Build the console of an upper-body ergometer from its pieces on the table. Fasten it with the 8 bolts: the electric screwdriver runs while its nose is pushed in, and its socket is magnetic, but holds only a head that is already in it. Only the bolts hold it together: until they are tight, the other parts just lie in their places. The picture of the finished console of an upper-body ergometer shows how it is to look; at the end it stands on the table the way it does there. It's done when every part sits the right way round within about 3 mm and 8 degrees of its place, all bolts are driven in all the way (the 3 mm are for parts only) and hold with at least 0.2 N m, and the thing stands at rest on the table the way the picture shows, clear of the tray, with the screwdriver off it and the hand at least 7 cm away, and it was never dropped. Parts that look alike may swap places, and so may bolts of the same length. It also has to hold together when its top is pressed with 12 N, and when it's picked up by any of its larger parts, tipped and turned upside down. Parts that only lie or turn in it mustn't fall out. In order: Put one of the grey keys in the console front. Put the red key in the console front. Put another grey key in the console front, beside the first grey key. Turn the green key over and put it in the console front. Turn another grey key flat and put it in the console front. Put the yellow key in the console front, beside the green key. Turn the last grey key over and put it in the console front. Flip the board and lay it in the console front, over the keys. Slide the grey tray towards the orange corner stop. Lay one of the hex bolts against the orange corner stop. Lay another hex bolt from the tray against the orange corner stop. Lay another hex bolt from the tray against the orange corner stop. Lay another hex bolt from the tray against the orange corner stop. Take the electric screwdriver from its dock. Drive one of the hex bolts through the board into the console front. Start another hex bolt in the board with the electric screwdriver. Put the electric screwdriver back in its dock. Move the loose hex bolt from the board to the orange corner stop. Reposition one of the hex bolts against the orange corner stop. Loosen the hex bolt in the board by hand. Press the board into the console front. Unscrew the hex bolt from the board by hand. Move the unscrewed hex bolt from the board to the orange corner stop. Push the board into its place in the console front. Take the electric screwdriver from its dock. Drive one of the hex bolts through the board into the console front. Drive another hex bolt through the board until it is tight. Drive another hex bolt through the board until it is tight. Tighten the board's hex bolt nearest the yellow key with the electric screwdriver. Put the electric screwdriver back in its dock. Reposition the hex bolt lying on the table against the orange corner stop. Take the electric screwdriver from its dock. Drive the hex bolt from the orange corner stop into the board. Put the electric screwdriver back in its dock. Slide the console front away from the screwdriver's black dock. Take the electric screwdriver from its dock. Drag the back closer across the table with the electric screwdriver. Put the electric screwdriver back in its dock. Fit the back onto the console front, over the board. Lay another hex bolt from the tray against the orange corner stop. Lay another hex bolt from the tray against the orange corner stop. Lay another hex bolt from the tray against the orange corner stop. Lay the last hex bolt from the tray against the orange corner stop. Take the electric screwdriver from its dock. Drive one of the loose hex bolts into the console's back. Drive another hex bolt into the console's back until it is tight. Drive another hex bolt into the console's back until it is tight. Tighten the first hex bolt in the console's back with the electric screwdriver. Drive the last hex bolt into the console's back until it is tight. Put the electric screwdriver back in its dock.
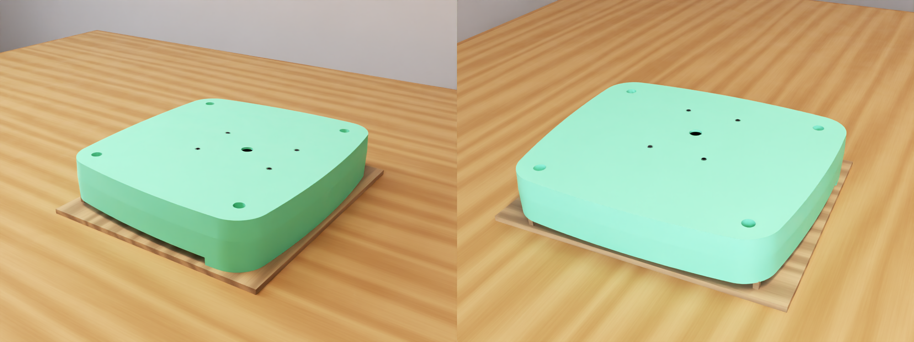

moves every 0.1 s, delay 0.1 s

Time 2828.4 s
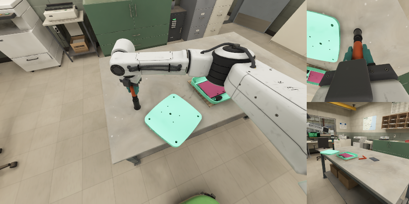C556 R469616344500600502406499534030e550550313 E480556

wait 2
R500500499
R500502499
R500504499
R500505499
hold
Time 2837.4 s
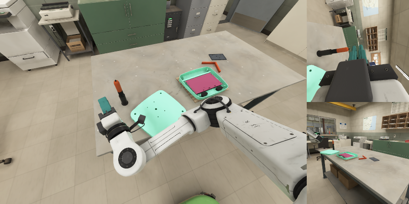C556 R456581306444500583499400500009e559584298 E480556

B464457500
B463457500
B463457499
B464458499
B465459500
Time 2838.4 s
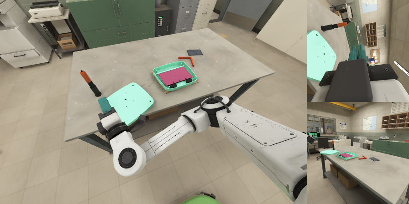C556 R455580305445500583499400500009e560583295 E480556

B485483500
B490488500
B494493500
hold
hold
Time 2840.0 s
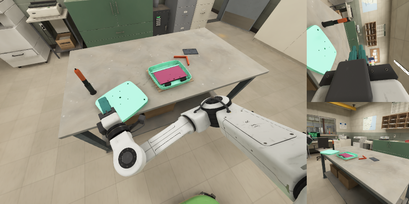C556 R451582310443500582499400500009e557585302 E480556

R499527498
R500538499
R501545499e503510491
R500547499
R500547499
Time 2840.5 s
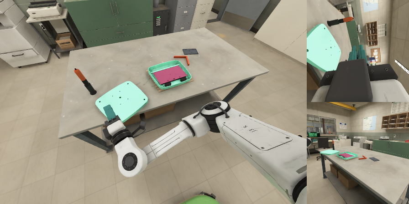C556 R451597310443500582500400500009e558590298 E480556

R501547499
R501546499e496511491
R501545500
R501546500
R501546500
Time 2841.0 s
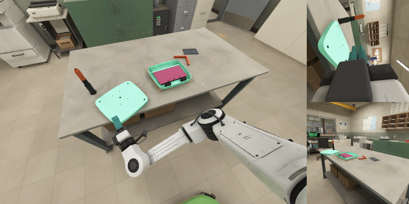C556 R452618310445500584500400500009e557592290 E480556

R500546499
R499544500
R500537501
R500527501
R500516500
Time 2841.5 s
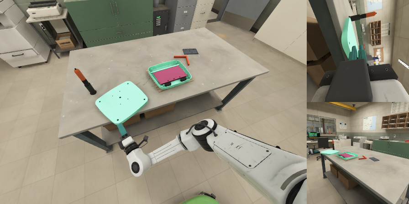C556 R452642310446500584500400500009e551599281 E480556

R500507500
hold
hold
hold
hold
hold
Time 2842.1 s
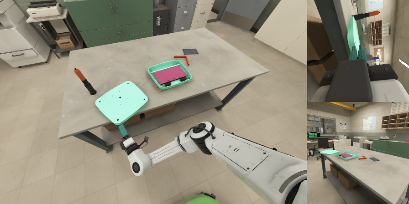C556 R452645310446501584499400500009e550600281 E480556

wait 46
R498505503e494498501
R495511507
R493514510
R493513510
R495509508
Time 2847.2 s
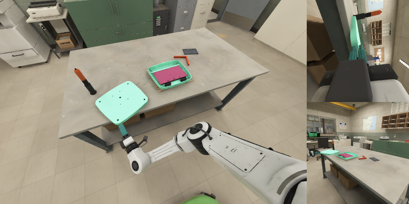C556 R449653312443500582499400500009e546603282 E480556

R496505505
R497501505500500500500
R497499505
R497499505
R497499504
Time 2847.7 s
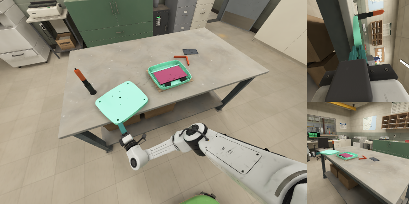C556 R447655316444500583500400500009e543603282 E480556

R498499504
hold
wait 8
R500500500
R501500499500500500526
hold
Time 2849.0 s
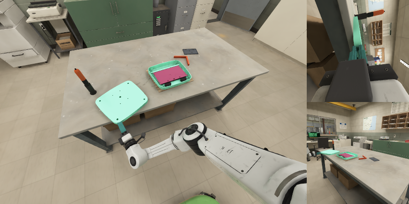C556 R446655317443500582500400500009e543603282 E480556

hold
hold
hold
hold
R499499501
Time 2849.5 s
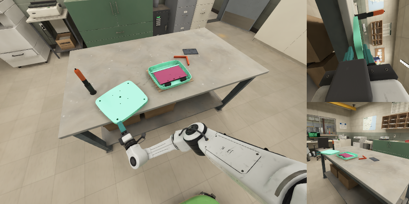C556 R446655317443500582500400500035e543603282 E480556

R496499505
R493499510
R492500512
R493500510
R496499506
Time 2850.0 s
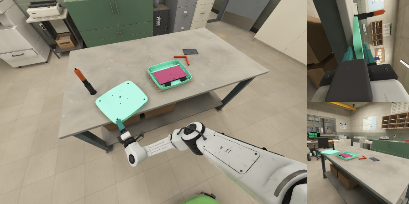C556 R444655320443500582500400500035e540602282 E480556

R499499502
hold
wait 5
R500500500500500500465
hold
hold
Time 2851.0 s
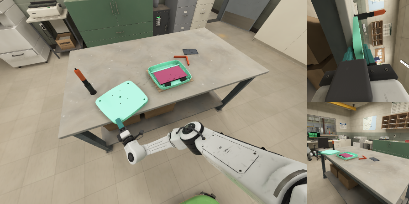C556 R443655322443500582500400500035e539602282 E480556

hold
hold
hold
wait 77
R500501500
R500495500
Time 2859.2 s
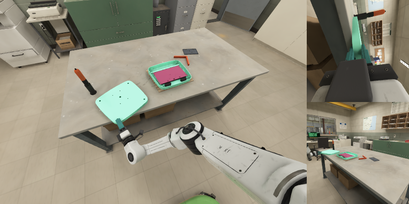C556 R443655322443500582500400500022e539602283 E480556

R500487500
R500479500
R501475499
R503475496
R506475492
